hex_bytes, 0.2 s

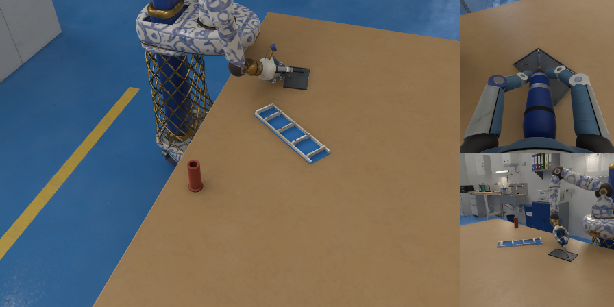R 207 1006 1477, 74 43 51, 30 47 -83, 20, tips 0 -16 146, 22 10 146, -10 8 145. Base. Camera 1056, -1 71 71, 100 1 0

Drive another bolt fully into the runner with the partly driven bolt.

7F780880A800800800DDF800800800800800800800800800800800800
